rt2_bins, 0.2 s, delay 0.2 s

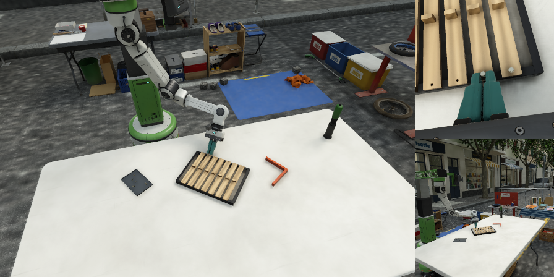R 671 306 37, 49 -41 -77, -64 -77 0, 6. Base. Camera 1609 83 1032, -71 16 -68, 24 97 -3

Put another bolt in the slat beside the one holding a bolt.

0 129 127 127 128 128 128 255 128 128 128
